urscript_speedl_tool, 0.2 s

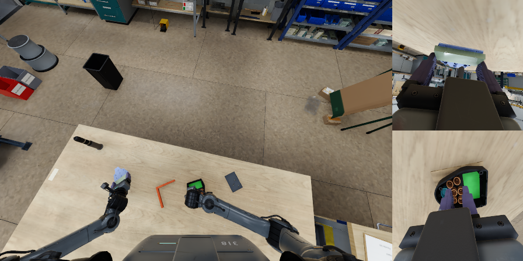R -16 887 -72, -1 100 2, -29 -2 96, 21. L -467 874 10, -42 73 54, -79 1 -62, 84. Base. Head 0 69. Camera 969, 0 93 36, 100 0 0

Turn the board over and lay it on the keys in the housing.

speedl(in_tool([-0.004, 0.027, -0.010, -0.22, 0.31, 0.07]), a=5) # right
rq_move(89) # right
speedl(in_tool([0.023, -0.079, -0.046, 0.20, 0.29, -0.14]), a=5) # left
rq_move(64) # left
set_base([0.000, 0.000, 0.00])
set_head([0.00, 0.00])
